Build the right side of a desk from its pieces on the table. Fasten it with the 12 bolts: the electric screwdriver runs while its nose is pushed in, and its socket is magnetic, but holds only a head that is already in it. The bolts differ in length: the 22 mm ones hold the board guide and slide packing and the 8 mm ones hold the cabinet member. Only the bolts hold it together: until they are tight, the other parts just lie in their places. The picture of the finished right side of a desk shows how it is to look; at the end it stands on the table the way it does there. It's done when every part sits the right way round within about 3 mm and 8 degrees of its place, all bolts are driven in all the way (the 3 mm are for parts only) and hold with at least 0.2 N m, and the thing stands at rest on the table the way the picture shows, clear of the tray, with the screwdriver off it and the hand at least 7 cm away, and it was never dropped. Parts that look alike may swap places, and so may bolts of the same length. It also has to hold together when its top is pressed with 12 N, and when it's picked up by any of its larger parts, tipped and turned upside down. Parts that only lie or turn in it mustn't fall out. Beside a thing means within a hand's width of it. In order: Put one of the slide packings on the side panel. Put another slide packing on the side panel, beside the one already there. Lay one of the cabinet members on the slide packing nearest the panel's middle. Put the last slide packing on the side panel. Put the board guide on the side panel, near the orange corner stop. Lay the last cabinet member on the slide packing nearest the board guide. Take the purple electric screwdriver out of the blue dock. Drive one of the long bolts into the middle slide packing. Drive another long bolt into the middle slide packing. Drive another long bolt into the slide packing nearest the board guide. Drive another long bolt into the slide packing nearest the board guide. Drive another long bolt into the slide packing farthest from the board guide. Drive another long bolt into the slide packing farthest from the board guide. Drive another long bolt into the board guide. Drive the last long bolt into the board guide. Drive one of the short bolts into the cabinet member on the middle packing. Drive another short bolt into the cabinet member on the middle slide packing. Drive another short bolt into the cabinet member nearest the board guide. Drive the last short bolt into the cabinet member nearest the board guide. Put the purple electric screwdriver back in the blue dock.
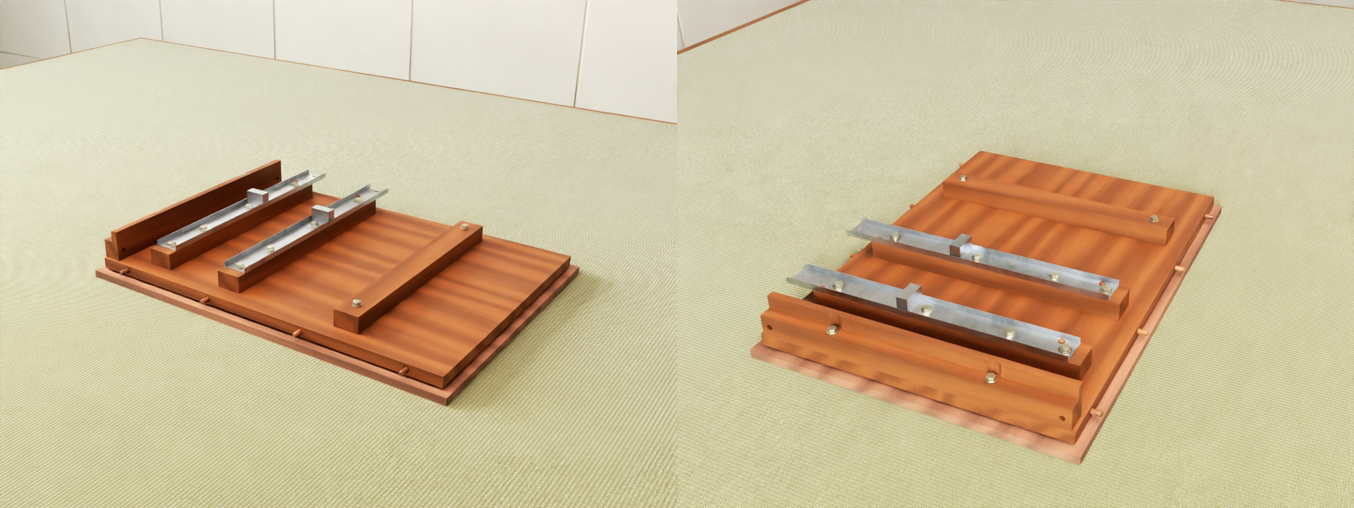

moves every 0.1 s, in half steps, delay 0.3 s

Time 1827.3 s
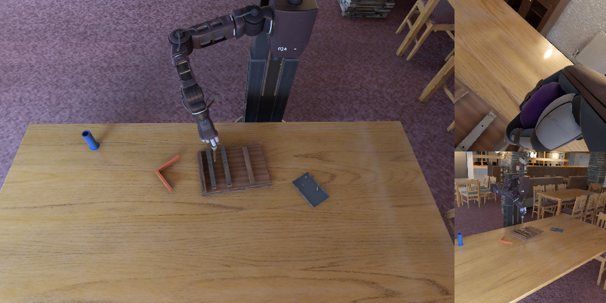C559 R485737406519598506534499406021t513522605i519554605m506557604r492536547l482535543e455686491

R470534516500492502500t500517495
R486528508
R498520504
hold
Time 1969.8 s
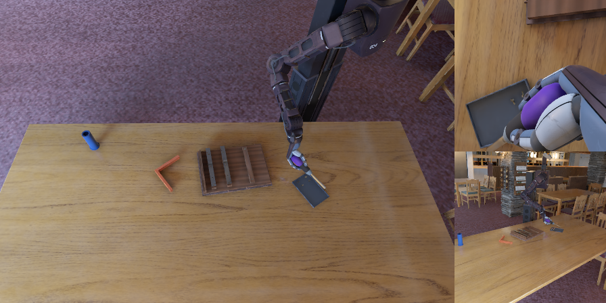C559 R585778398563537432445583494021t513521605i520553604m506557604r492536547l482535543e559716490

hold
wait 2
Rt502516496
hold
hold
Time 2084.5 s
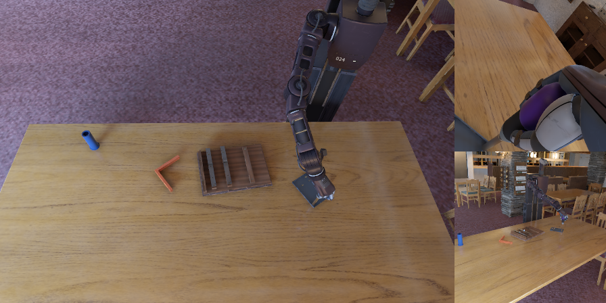C559 R597761359511599509564500423023t512520604i519555605m506556604r491536547l482535542e568699436

hold
hold
hold
hold
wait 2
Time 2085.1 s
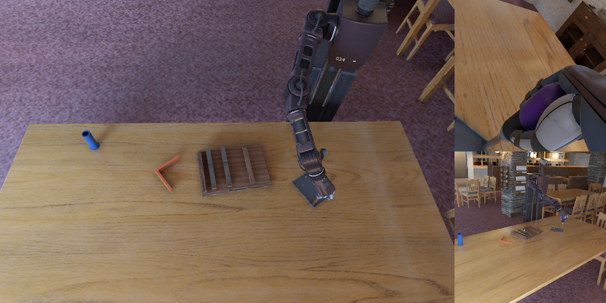C559 R597761359511599509564499423023t512520604i519555605m506556604r491536547l482535542e568699436

hold
hold
hold
hold
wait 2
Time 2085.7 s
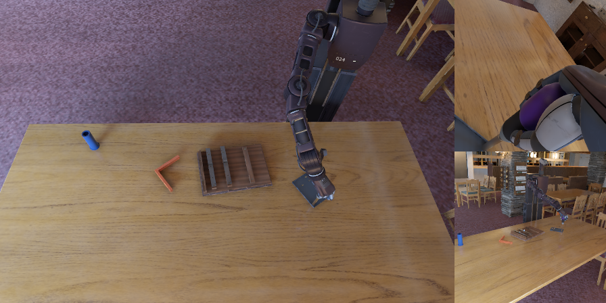C559 R597761359511599509564499423023t512520604i519555605m506556604r491536547l482535542e568699436

hold
hold
hold
hold
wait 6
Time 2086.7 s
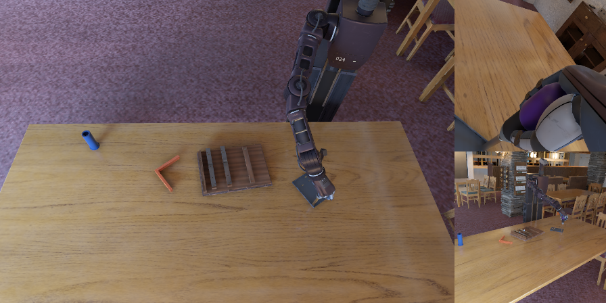C559 R597761359511599509564499423023t512520604i519555605m506556604r491536547l482535542e568699436

hold
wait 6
R502496502
R502494502
R502492500
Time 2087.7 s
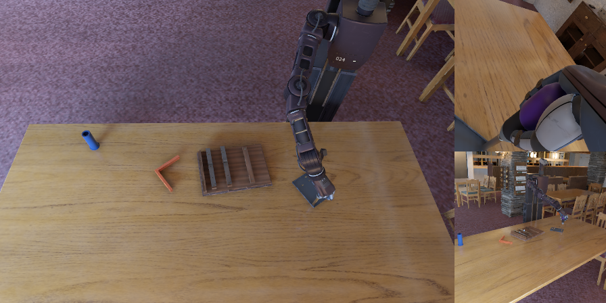C559 R597761359511599509564499423023t512520604i519555605m506556604r491536547l482535542e568699436

R502490500
R504488500
R506488500498498502500
R506488496m499493498
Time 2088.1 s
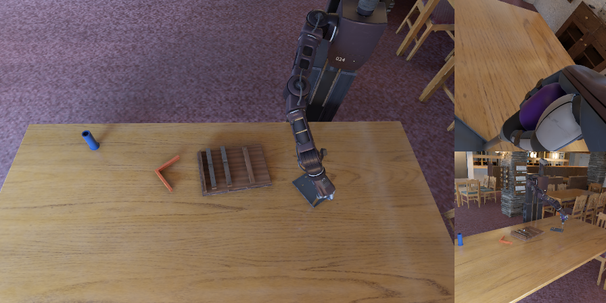C559 R597760359511599509564499423023t512520604i519555605m506556604r491536547l482535542e567699436

R506488496496500502500
R506488496496500502500
R504490498496500502500
R506494498498500502500
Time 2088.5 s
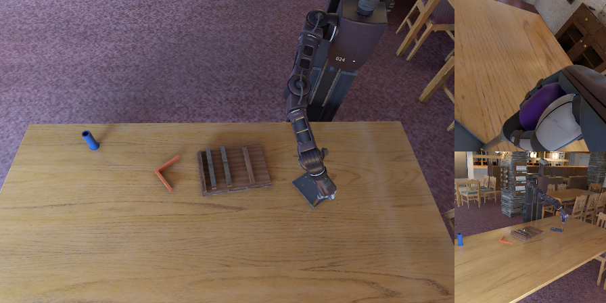C559 R598758358510599507564499423023t512520604i519555605m505556604r491536547l482535542e568698436

R506496498
hold
Rt501516496
Rm500493497
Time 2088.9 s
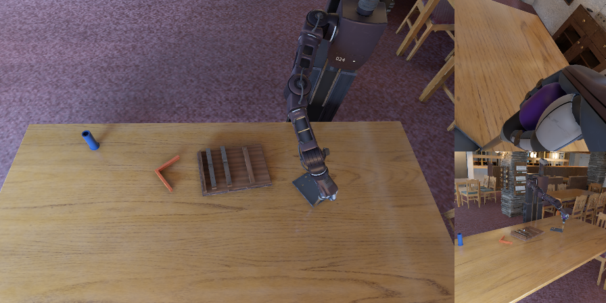C559 R599758357509599506564499423023t512520604i519555605m505556604r491536547l482535542e568697435

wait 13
Rt500516496
hold
hold
Rt502516496
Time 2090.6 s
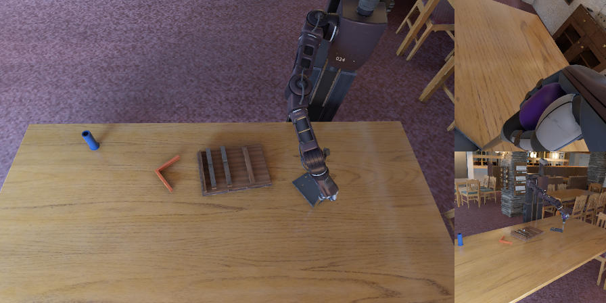C559 R599758357509599506564499423023t512520604i519555605m505556604r491536547l482535542e568697435

hold
hold
hold
hold
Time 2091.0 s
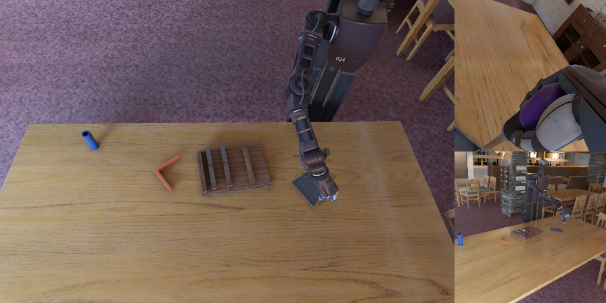C559 R599758357509599506564499423023t511520604i519555605m505556604r491536547l482535542e568697435

hold
hold
hold
Ri499493498
hold
hold
hold
hold
hold
hold
hold
hold
hold
hold
hold
hold
hold
hold
hold
hold
hold
hold
hold
Ri499492497
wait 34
Rt502516496
R502496506498498500500
R500496508496494500500
R500498512494488500500
R500498518490482500500
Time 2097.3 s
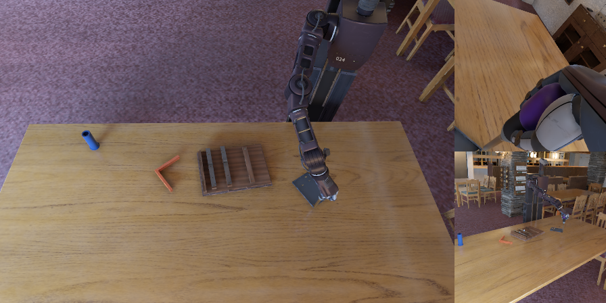C559 R599758357509599505564498423023t512520604i519554604m505556604r491536547l482535542e568697435

R500498524486474500500
R496498530482468500500
R498498530482464502500
R498500532480464504500
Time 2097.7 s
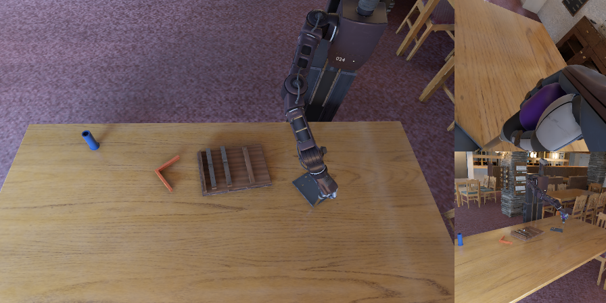C559 R598758360509600500573494432023t512520604i519554604m505556604r491536547l482535542e563698438

R500500532480466504500e468508518
R499504534480466504500
R498502532480466506500
R498504532480466508500
